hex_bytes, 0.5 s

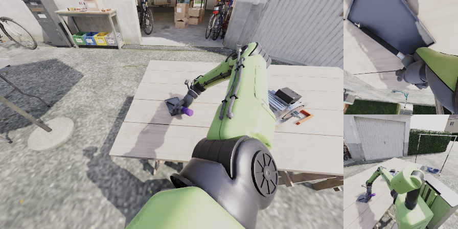R -3 477 429, -84 -6 -54, 6 98 -20, 0, tips 26 63 118, 17 53 121, 6 38 71, -9 34 64. Base. Head -48 50. Camera 538, 0 77 64, 100 0 0

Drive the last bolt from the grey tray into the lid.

81F8197C37DD824800FFF800800800800800800800800800800800800800800800800800
